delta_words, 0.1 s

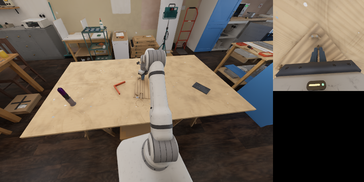R 67 635 756, -3 100 1, 70 1 72, 6. Base. Head -14 48. Camera 675, 0 74 67, 100 0 0

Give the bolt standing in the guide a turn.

R left 1 down 2 near 1 cw 10 close 6
